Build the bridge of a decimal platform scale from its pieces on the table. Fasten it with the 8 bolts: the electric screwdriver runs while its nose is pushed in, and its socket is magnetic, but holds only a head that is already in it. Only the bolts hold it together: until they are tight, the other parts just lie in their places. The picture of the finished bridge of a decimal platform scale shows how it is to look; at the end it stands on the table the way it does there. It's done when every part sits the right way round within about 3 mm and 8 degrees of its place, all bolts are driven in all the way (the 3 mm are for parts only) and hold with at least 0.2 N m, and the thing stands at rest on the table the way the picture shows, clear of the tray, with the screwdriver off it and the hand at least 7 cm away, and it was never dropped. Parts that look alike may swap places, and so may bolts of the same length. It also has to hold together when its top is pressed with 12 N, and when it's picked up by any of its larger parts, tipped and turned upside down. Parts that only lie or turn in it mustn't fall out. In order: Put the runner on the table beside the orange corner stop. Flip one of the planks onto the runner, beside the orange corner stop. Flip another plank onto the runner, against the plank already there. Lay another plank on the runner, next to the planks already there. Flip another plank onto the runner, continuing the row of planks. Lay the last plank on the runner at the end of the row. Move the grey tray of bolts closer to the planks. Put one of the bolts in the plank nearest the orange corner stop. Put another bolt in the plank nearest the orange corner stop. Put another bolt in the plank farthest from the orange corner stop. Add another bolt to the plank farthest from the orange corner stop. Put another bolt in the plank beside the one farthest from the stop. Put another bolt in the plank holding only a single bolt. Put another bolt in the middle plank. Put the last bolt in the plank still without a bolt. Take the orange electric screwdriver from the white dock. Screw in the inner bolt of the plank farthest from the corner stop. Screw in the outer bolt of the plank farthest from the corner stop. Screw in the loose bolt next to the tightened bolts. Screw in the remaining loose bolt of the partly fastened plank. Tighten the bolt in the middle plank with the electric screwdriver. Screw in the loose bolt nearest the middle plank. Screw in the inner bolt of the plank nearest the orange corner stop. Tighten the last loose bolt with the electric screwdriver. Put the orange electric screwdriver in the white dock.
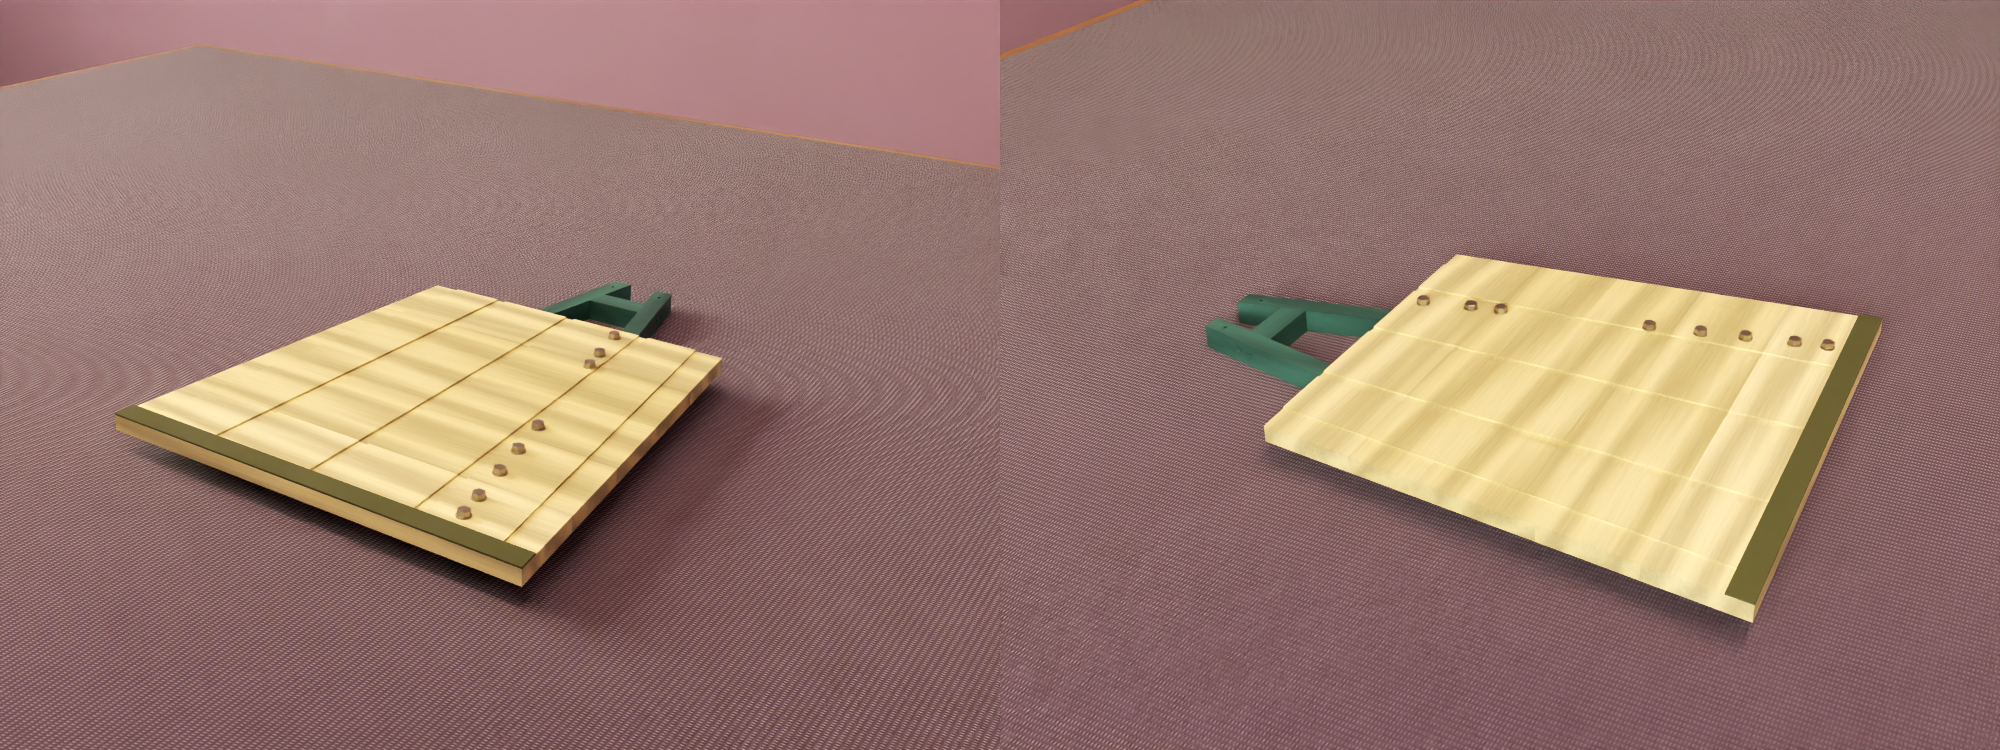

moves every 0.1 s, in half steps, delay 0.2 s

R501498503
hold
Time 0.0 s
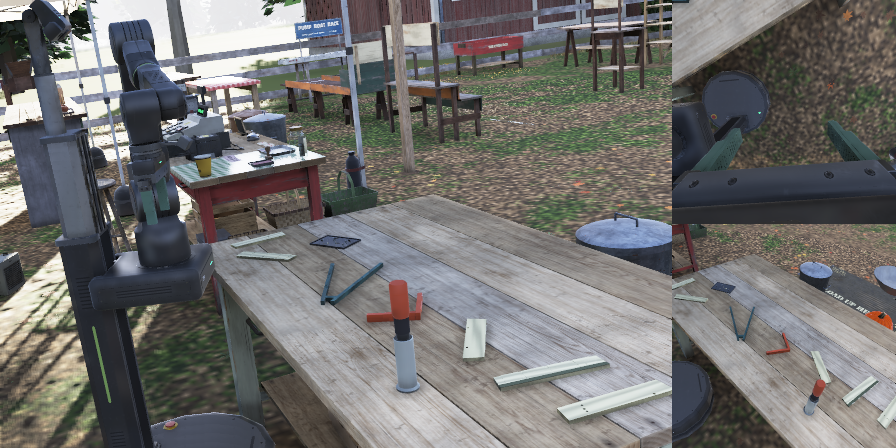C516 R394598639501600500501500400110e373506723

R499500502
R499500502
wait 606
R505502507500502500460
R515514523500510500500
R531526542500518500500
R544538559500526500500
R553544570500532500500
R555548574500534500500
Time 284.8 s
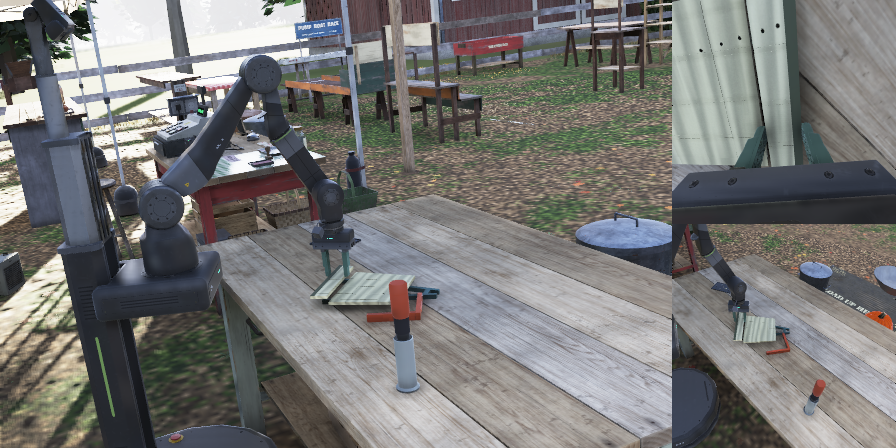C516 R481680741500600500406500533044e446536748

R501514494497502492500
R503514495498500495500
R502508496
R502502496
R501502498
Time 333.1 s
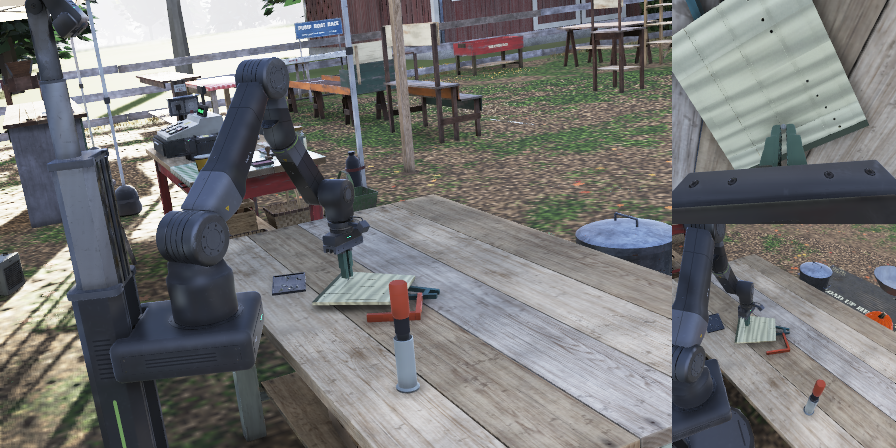C516 R490676725503600498435501424006e453536700

R573492455481482471500
R573490455481482471500
R569490458483482472500
R561494461485484472500
R549506468488488479500
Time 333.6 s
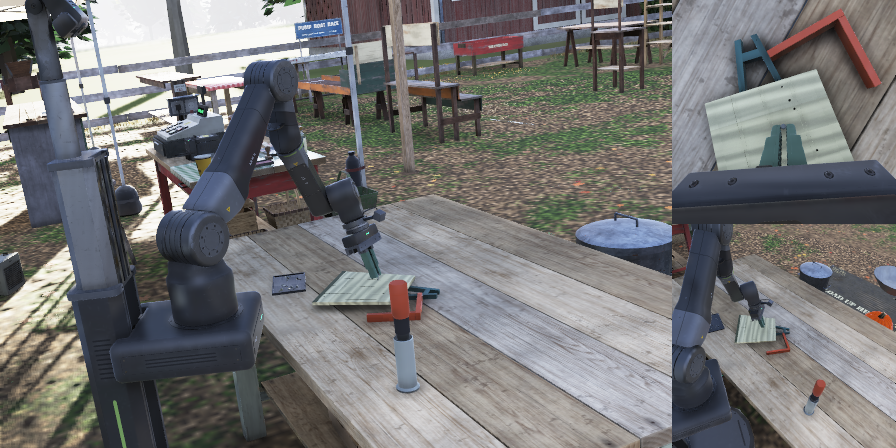C516 R510673714529594483448500414006e458538698

R528522480495492487500
R512528490498496495500
R502518496
hold
hold
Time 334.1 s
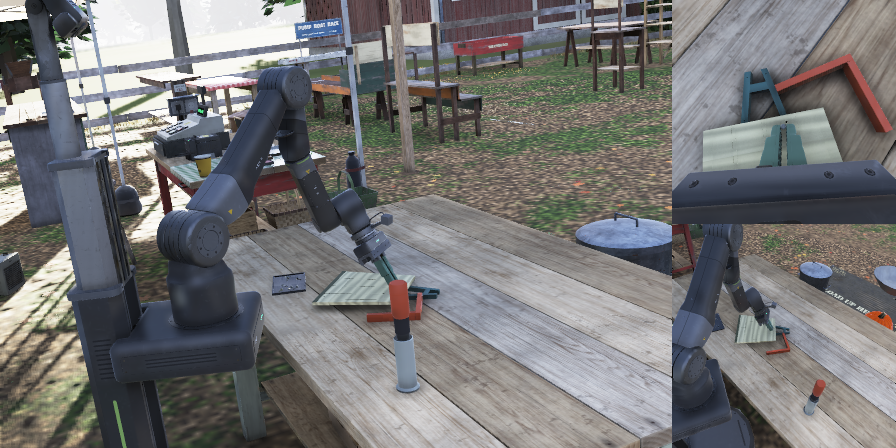C516 R519678708542588479455500410006e465542698

hold
R499498497
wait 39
R500504496
R504512491
R507514490
R505508494
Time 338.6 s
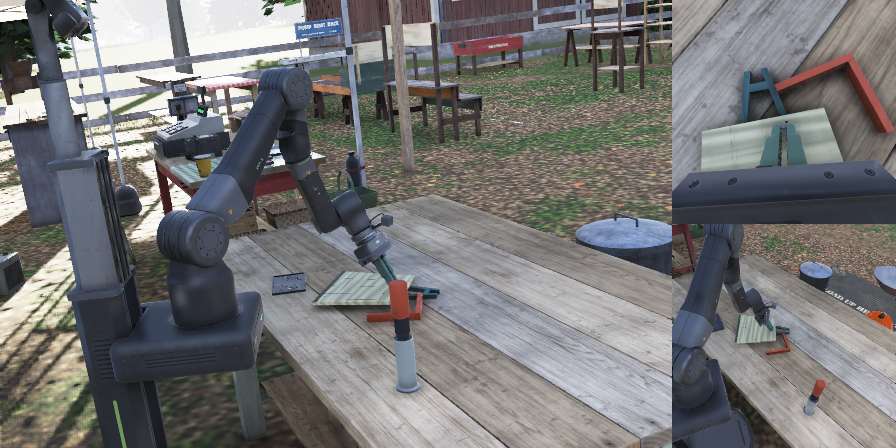C516 R519678708542588479455500410006e466543698

R503504495
R502502496
R501502498
R498502499
R498502499501500498500
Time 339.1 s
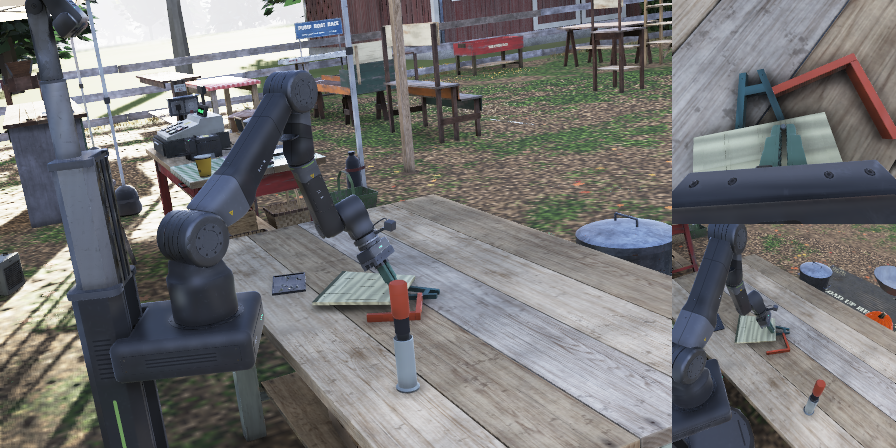C516 R520681707542588479455500411006e469545698

hold
hold
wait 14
R498500499500500500514
R498500499500500500507
R498500499
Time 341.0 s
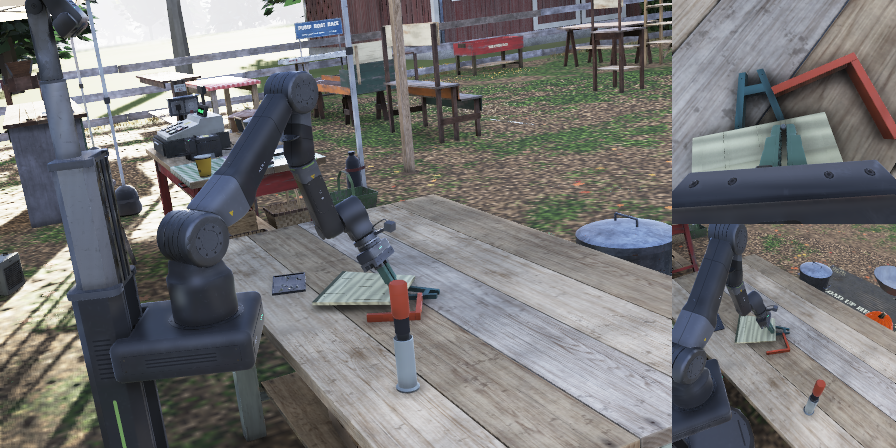C516 R520681707543588479455500411006e469546698

hold
R499498497500500500495
R499498497
hold
hold
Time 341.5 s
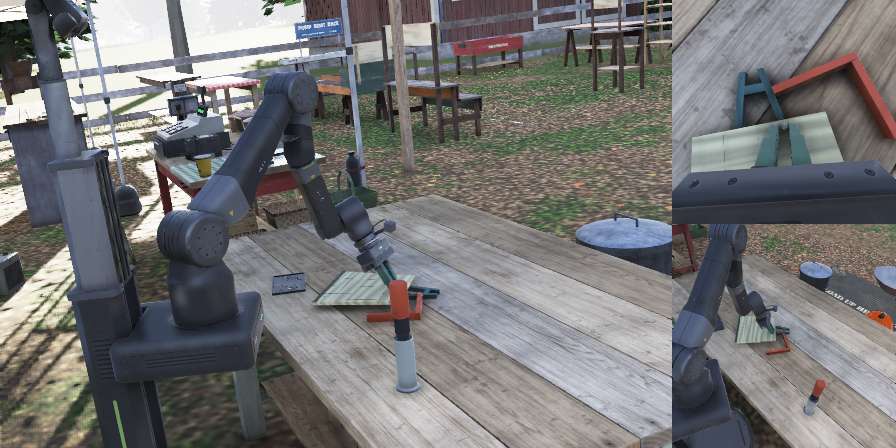C516 R520681707543588479455500411013e469546698

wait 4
R498498499500500500503
hold
hold
hold
R499500497500500500503
R499500497500500500495
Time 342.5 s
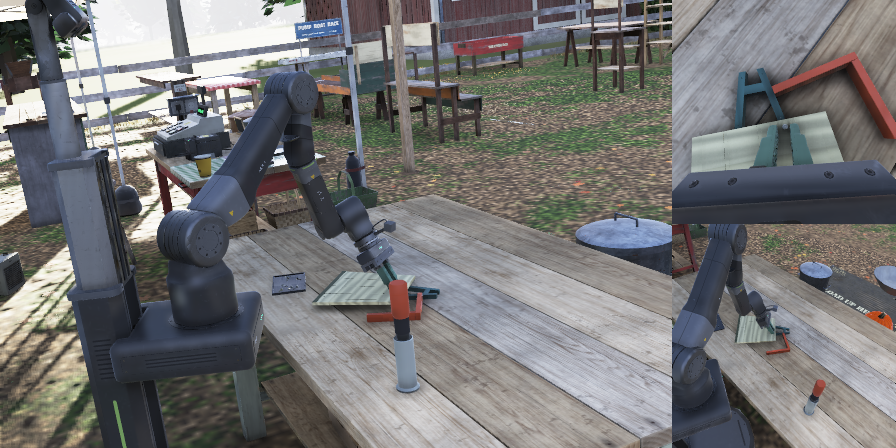C516 R520681707542588479455500411015e469546698

hold
hold
hold
hold
hold
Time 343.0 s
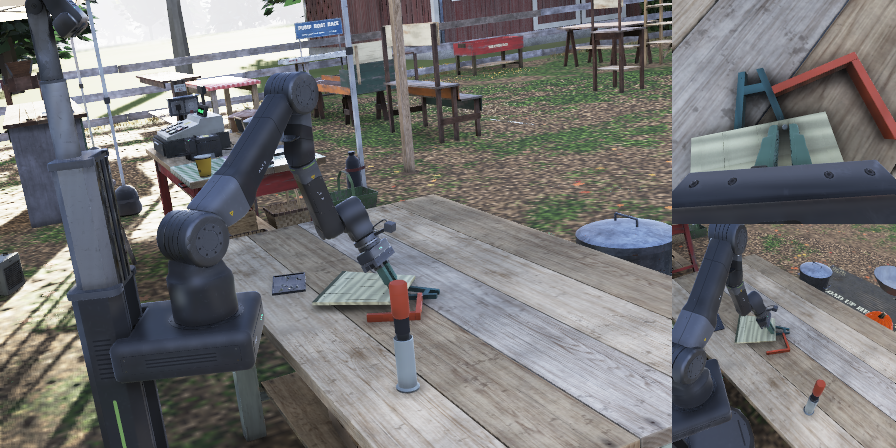C516 R520682707542588479455500411013e469546698

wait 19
R496488500502498501500
R488468505503494504500
R478462514505488509500
R462478524507480517500
R454496531507474521497
R450502534506472523506
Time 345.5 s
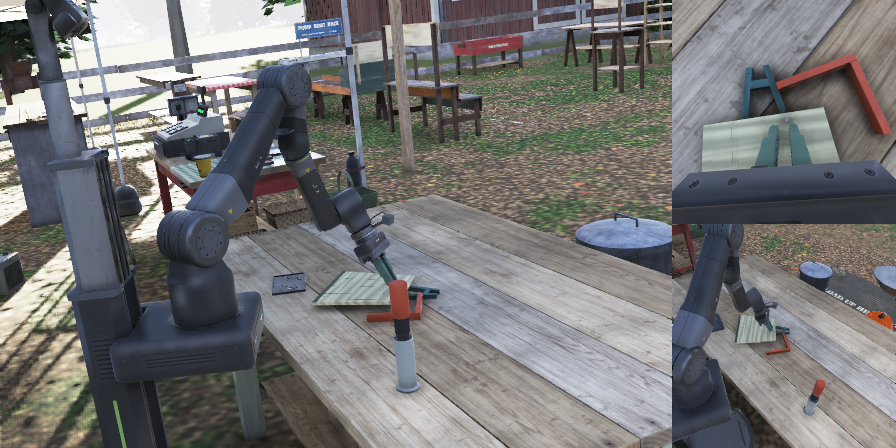C516 R517676709539591484461500408013e465541697

R450502534506472525500
R449502531506474525500
R448502530504474524500
R446502529503472526500
R448502530500472527500
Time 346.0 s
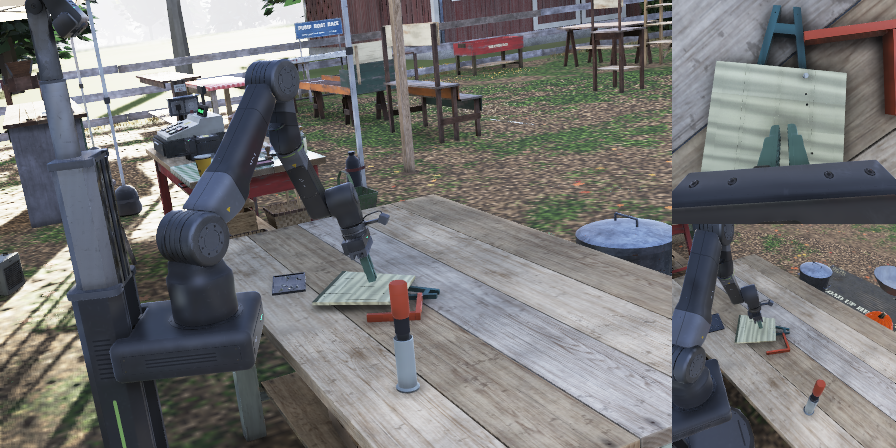C516 R504677718521598497486500401009e459538698

R448500530498472526500
R447500527498472526500
R448500528498472526500
R449502526497472525500
R449500526495472524500
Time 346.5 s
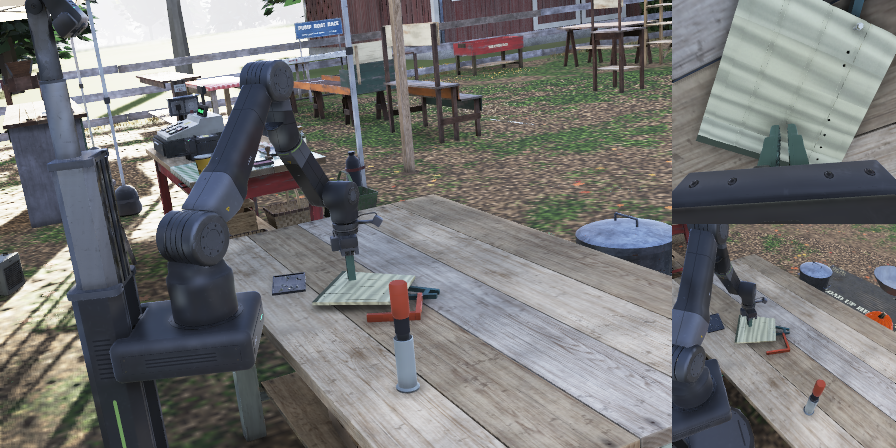C516 R490678727498600500512501401009e455538700

R449500526492472525500
R450498525492472525500
R450500525490474524500
R451498523491474522500
R451498523489472522500
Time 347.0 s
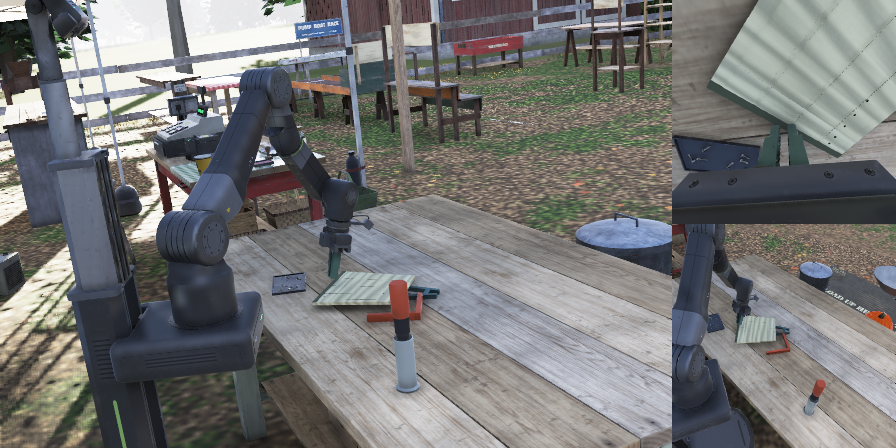C516 R477678735476597491537500407009e453542706

R451498523488472521500
R451500523486472520500
R451500523486472520500
R454498522483474521500
R454498522484474519500
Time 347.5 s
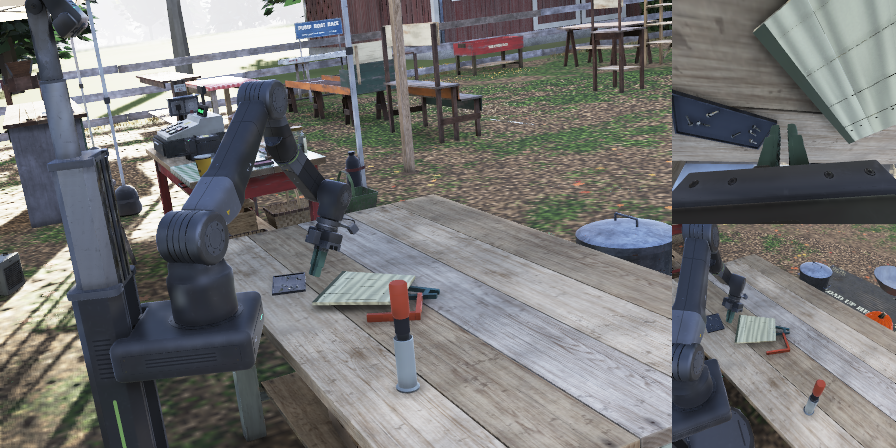C516 R464678742463589472560500420009e449550715

R454498522482472518500
R455498520481472515500
R456498521481474515500
R458496522481474515500
R464502520482476514500
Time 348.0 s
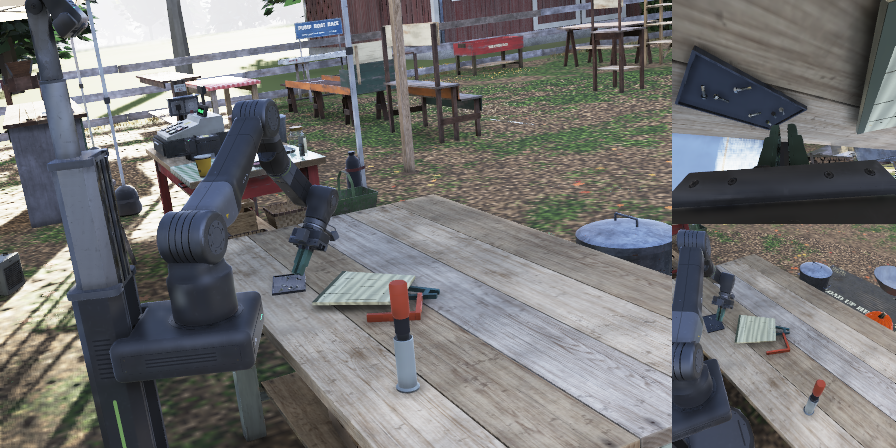C516 R451678748460575448579500438009e442562725

R472516513487482509500
R484522506491490505500
R495512502
R498502499
hold
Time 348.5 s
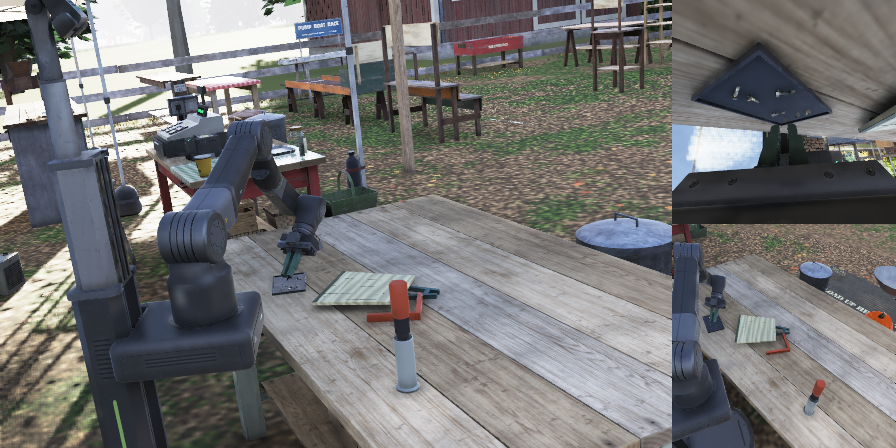C516 R444681753463564433588500452009e435576733

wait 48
R499500497
R494504484
R488510470500504500500
R483512463500506500500
R484512461500506500500
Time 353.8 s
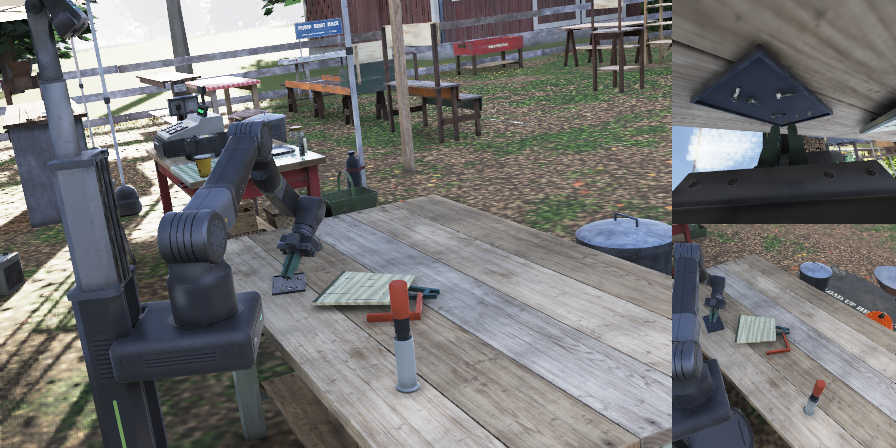C516 R443681751463565433588501452009e435576733

R485512471
R491510482
R495510491
R499510493
R500506496
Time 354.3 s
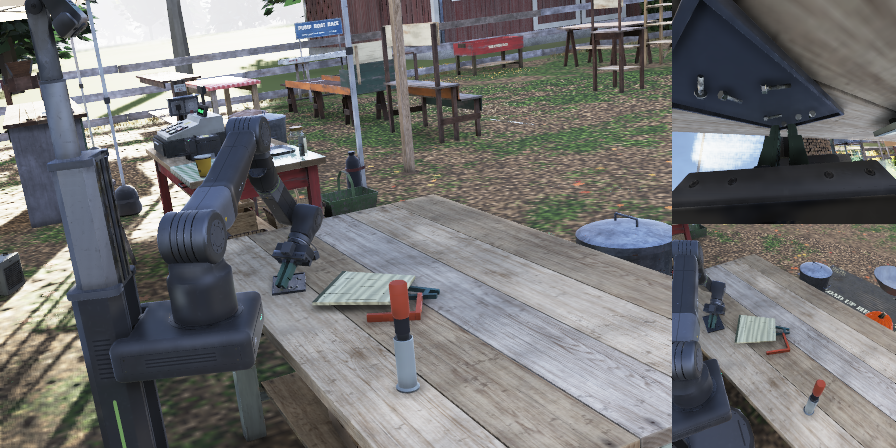C516 R440685744460564435586500449009e435573732

hold
R499504497500502500497
hold
hold
R501504498502500501505
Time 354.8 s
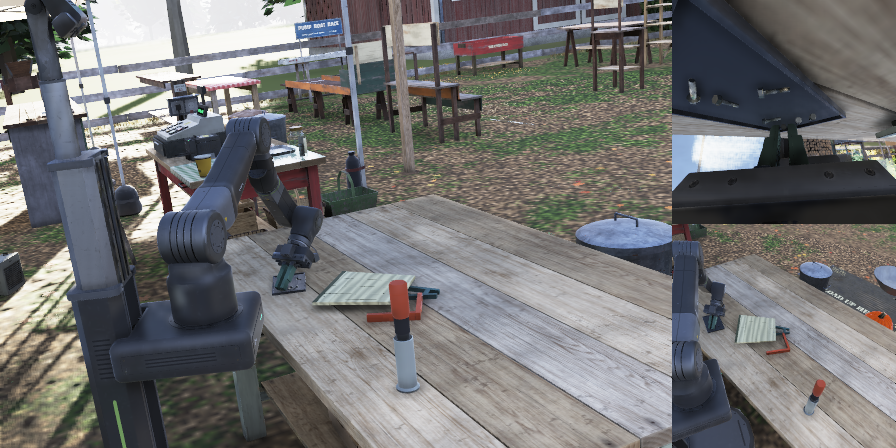C516 R439686743460564435585500448009e435574733

R501504498502500501505
hold
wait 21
R501496498
R506474496504498497500
R519456489510496494500
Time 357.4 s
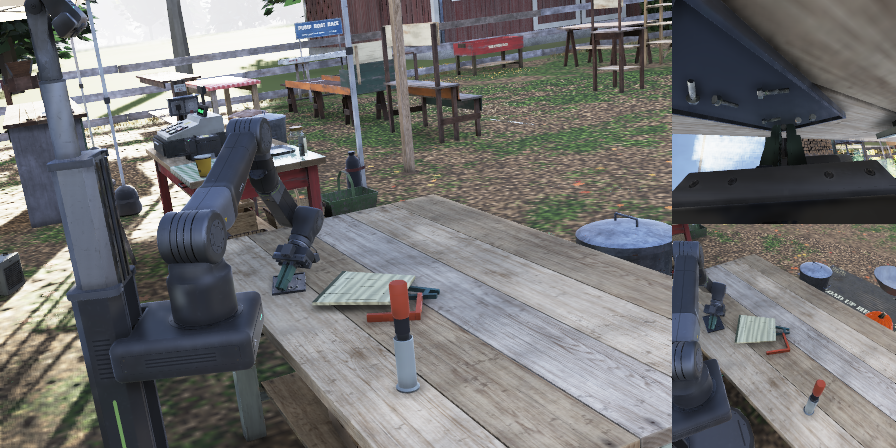C516 R439686743459564435585501448006e435574733

R541462475519492489500
R561480467527490486500
R571492464530488484500
R572496462533488483500
R569496463533488483500
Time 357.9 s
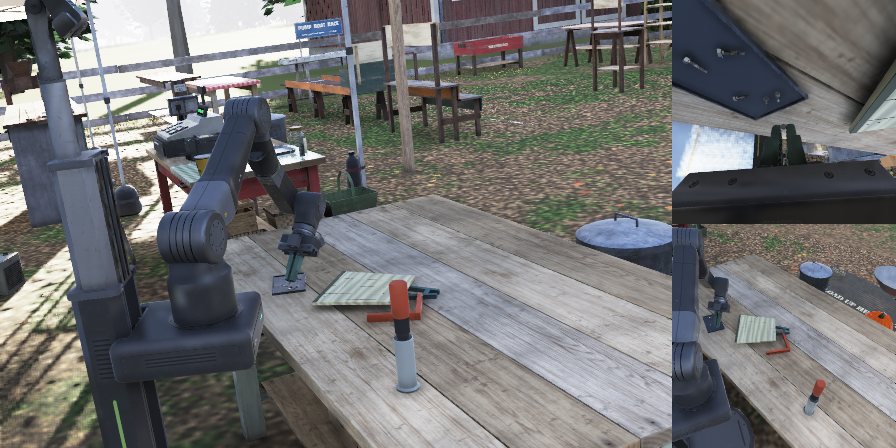C516 R450679738469577444588501453006e437560726

R569496464535488484500
R569496464534488485500
R570494465534488485500
R570492465534488485500
R570492465535488488500
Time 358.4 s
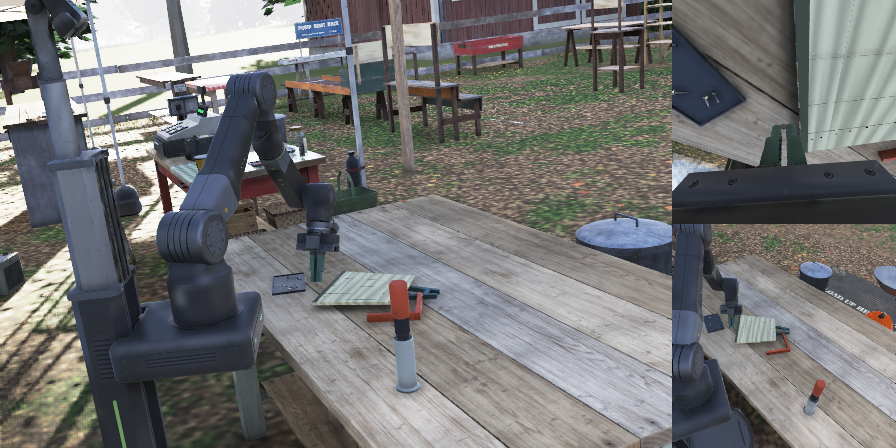C516 R469678728487594468593501463006e443545713

R570492465535488488500
R570492465535488488500
R568490466536488491500
R568490466535488493500
R569490467535488493500
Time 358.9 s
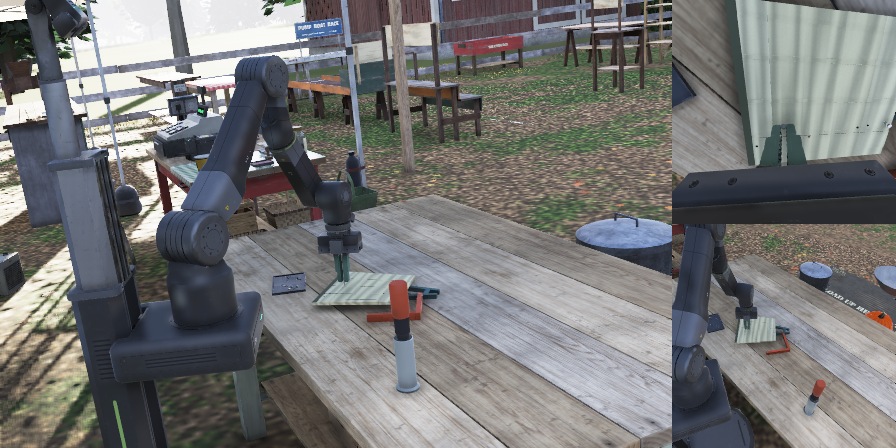C516 R488676719499600500597501474006e453535699

R568490466535488493500
R568488466537488493500
R565488467534488494500
R559492471531488495500
R546502478526490497500
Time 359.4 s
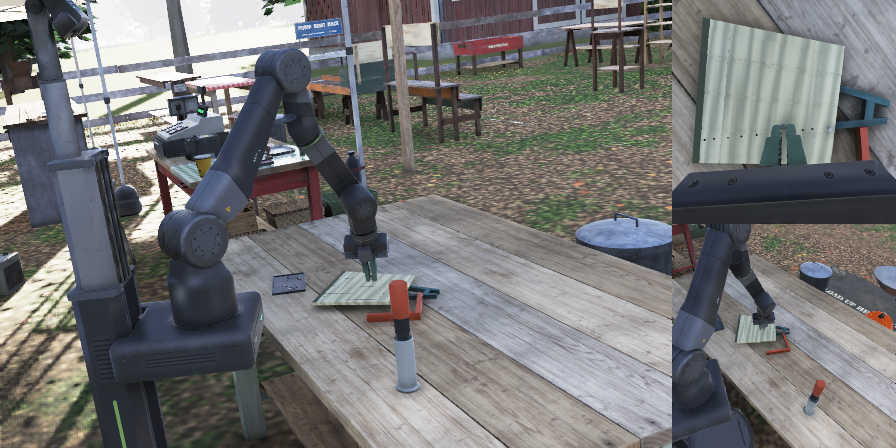C516 R507673710505595532599500485006e467532682

R527520486517494497500
R510528494509496500500
R501518498503498499500
R499504497
hold
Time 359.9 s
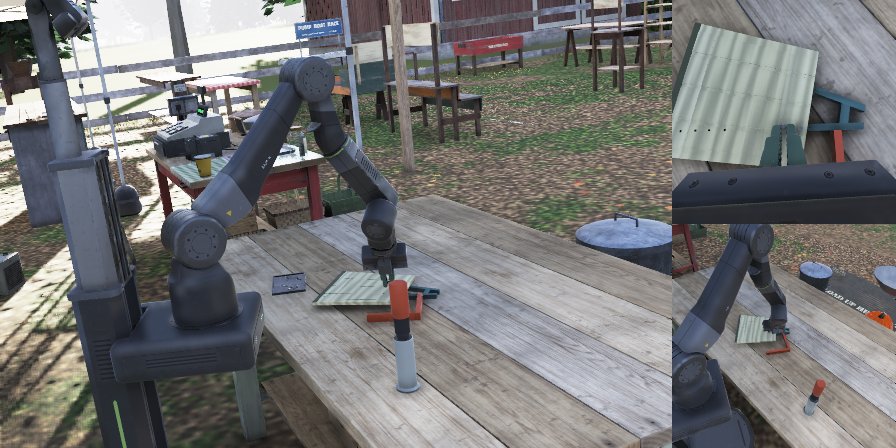C516 R516677705504588548600500491006e480537671

hold
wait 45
R496502498
R495512497
R494518499
R497512501
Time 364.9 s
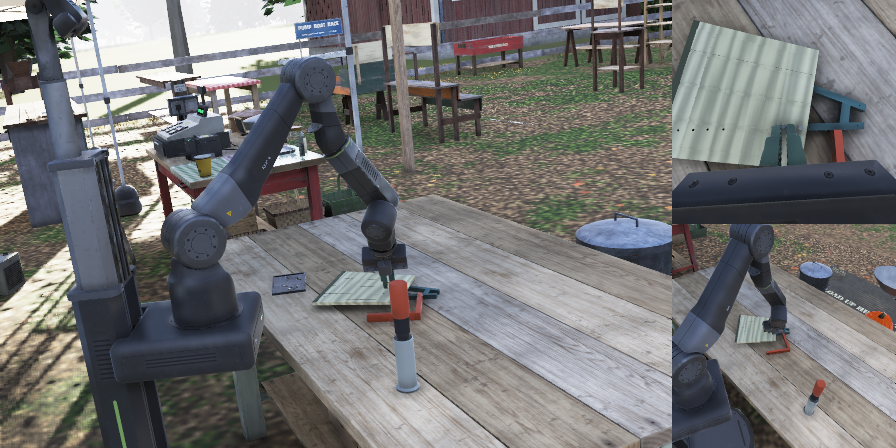C516 R515677705505588547600500491006e481537671

R499506502
R499502502
R497502501
hold
R498500499
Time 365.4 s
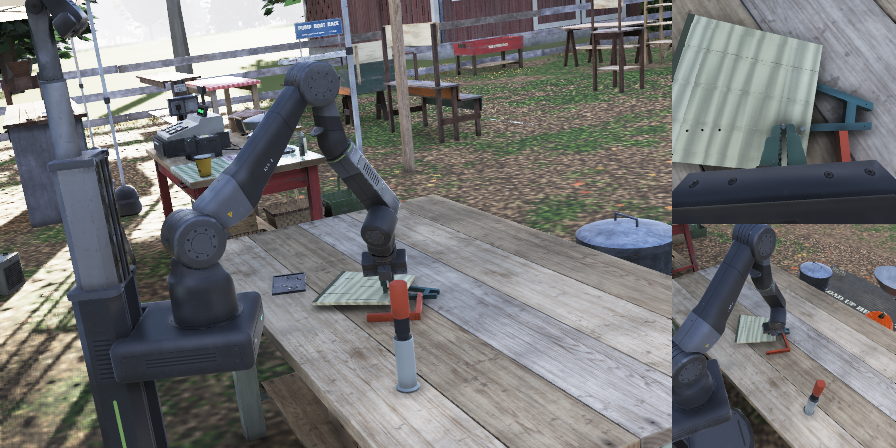C516 R515681706504588547600500491006e483540673

hold
hold
hold
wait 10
R498500499
R498502499
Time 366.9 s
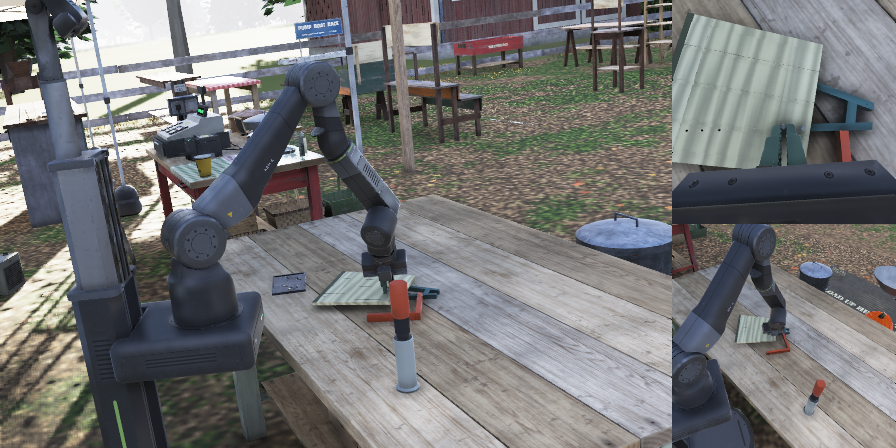C516 R515681706505588547600500491006e483540673

R498504499
hold
hold
hold
hold
